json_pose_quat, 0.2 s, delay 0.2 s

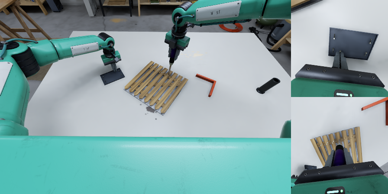R 658 -150 176, 0 -1 -100, -64 -77 0, 29. L 705 221 27, 0 0 -100, -45 89 0, 2. Base. Camera 125 1 611, 52 0 -86, 1 -100 0
{"right": {"position": [0.658, -0.150, 0.176], "rotation": [0.003, 0.940, -0.342, 0.003], "gripper": 0.029}, "left": {"position": [0.705, 0.221, 0.027], "rotation": [0.000, -0.232, 0.973, 0.000], "gripper": 0.002}, "base": [0.000, 0.000, 0.000]}

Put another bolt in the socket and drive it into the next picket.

{"right": {"rotation": [0.002, 0.940, -0.342, 0.002], "gripper": 0.000}, "left": {"position": [0.704, 0.220, 0.040], "gripper": 0.000}}
